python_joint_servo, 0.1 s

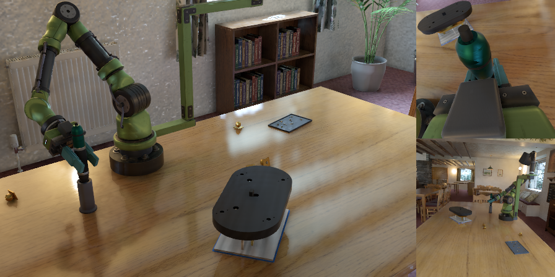R joints -23 -40 -105 137 18 53 -136, 178 -226 147, 85 22 -47, 25 -97 0, 35. Camera 1268 -612 718, -74 52 -42, 58 81 -2
arm.servo_j([-0.405, -0.703, -1.827, 2.393, 0.322, 0.927, -2.376])
arm.gripper.move(0.035)

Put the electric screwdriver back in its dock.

arm.servo_j([-0.423, -0.715, -1.847, 2.396, 0.318, 0.907, -2.376])
arm.gripper.move(0.000)
